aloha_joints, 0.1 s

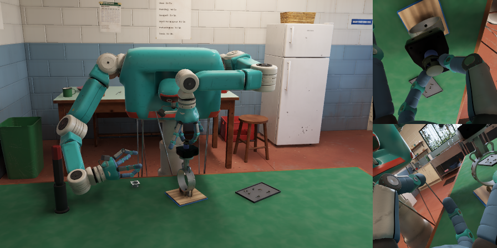R joints 25 32 -37 64 147 -93 60, 366 -147 130, -31 92 24, 9 28 -95, 35, tips 0 -24 123, 96 0 109, 0 24 123, -96 0 109. L joints 84 27 -72 91 -87 93 -51, 407 35 219, -12 2 -99, -66 -75 6, 19, tips 0 16 123, 90 0 114, 0 -17 123, -89 0 114. Torso joints 477. Base. Camera 1522 -62 587, -96 8 -27, 8 100 1
[1.467, 0.470, -1.254, 1.596, -1.519, 1.615, -0.892, 0.15, 0.000, 0.016, 0.123, 0.090, 0.000, 0.114, 0.000, -0.017, 0.123, -0.089, 0.000, 0.114, 0.433, 0.554, -0.654, 1.113, 2.559, -1.616, 1.046, 0.28, 0.000, -0.024, 0.123, 0.096, 0.000, 0.109, 0.000, 0.024, 0.123, -0.096, 0.000, 0.109, 0.477, 0.000, 0.000, 0.000]

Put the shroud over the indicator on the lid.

[1.473, 0.450, -1.262, 1.566, -1.509, 1.631, -0.899, 0.03, 0.000, 0.013, 0.122, 0.091, 0.000, 0.112, 0.000, -0.014, 0.121, -0.089, 0.000, 0.114, 0.433, 0.554, -0.654, 1.113, 2.559, -1.616, 1.046, 0.28, 0.000, -0.024, 0.123, 0.096, 0.000, 0.109, 0.000, 0.024, 0.123, -0.096, 0.000, 0.109, 0.477, 0.000, 0.000, 0.000]
